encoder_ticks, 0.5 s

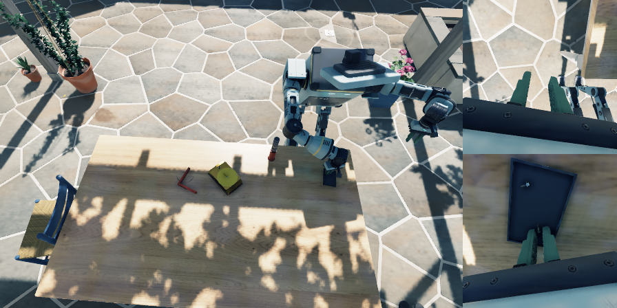R joints 108 7 -95 75 -100 82 -127, 531 13 775, -1 0 -100, 28 -96 -1, 11. L joints 122 74 -67 115 96 -107 -152, 441 394 1039, 15 0 -99, -23 -97 -3, 30. Torso joints 374. Base. Camera 1254 -565 2187, -50 -3 -86, -6 100 0
3274,2123,972,2898,914,2977,604,11,3439,2895,1283,3355,3143,836,319,30,374,0,0,2048

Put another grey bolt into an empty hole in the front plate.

3273,2127,973,2905,912,2973,606,0,3439,2895,1283,3355,3143,836,319,30,374,0,0,2048
